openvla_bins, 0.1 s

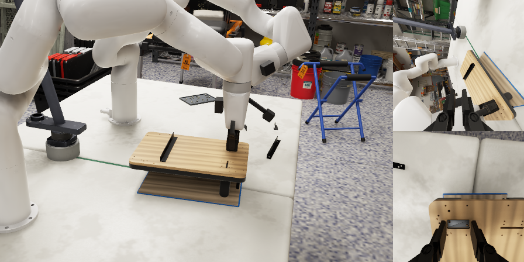R 104 24 1161, -3 91 41, -17 40 -90, 42. L 109 -155 1235, -84 49 -23, 31 79 53, 11. Camera 610, 5 -91 -40

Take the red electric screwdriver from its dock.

128 123 126 128 128 128 121 126 126 140 129 130 123 129
